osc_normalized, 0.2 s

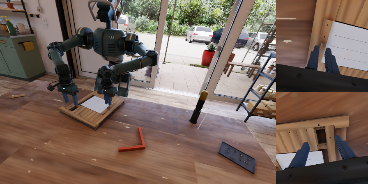R 564 -20 79, 2 5 -100, -14 -99 -6, 63. L 495 194 80, -2 1 -100, -23 -97 0, 16. Base. Camera 1100 490 563, -85 -15 -51, -23 97 8

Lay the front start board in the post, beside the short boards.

[-0.020, -0.282, 0.013, -0.018, -0.002, 0.137, -0.22, 0.000, 0.000, 0.000, 0.000, 0.000, 0.000, 0.71, 0.000, 0.000, 0.000]
